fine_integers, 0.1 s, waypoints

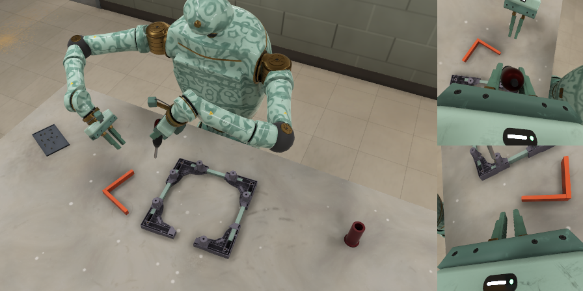R 518 -194 94, 0 68 -73, 100 -6 -5, 15. L 517 -12 241, 0 -63 -78, -100 -4 3, 32. Base. Camera 1201 548 1134, -60 -30 -74, -44 90 0
51818,-19364,9409,-18491,-17026,-6712,1510,51653,-1246,24117,18743,-17793,6298,3151,0,0,0

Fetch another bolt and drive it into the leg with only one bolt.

53797,-27528,8364,-20484,-17474,-4815,1810,53075,87,22141,17241,-21220,4273,2157,10,-51,1
